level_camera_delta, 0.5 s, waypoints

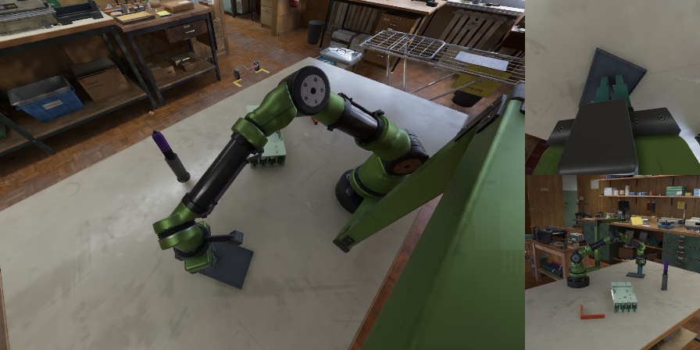R -142 507 96, 0 100 0, -28 0 96, 13. Camera 536, 0 81 58, 100 0 0

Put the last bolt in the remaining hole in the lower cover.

R499513501500504500500
